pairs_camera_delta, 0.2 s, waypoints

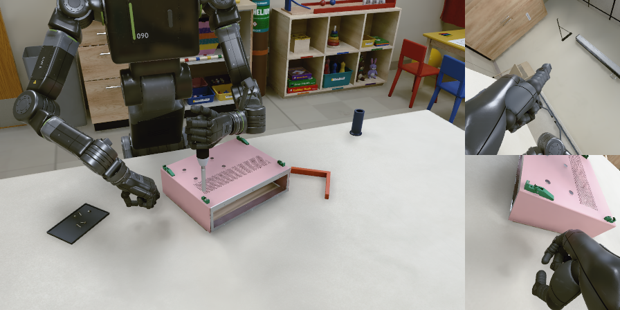R -262 148 1198, -12 81 57, 96 -7 29, 4, tips 18 33 106, 18 60 107, 6 44 74, -10 40 66, -21 39 59. L -133 -80 1005, -99 -7 -7, -4 -41 91, 0, tips 66 -95 80, 22 -42 78, 5 -35 71, -11 -33 69, -29 -46 76. Base. Camera 792, 0 -85 -52

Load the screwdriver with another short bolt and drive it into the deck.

R: position x=-24 y=+1 z=+7 rotation rx=+0.7 ry=-9.1 rz=-4.2 grip=+1 thumb thumb_x=+0 thumb_y=+1 thumb_z=+0 index index_x=+0 index_y=+0 index_z=+0 middle middle_x=+0 middle_y=+0 middle_z=+0 ring ring_x=+0 ring_y=+0 ring_z=+0 little little_x=+0 little_y=+0 little_z=+0 | L: position x=+0 y=+0 z=+0 rotation rx=+0.0 ry=+0.3 rz=-0.4 thumb thumb_x=-2 thumb_y=-1 thumb_z=+0 index index_x=+0 index_y=+0 index_z=-4 middle middle_x=+0 middle_y=-2 middle_z=-4 ring ring_x=+0 ring_y=-2 ring_z=-3 little little_x=+0 little_y=+0 little_z=-1 | base forward=+0 left=+0 turn_left=+0.0
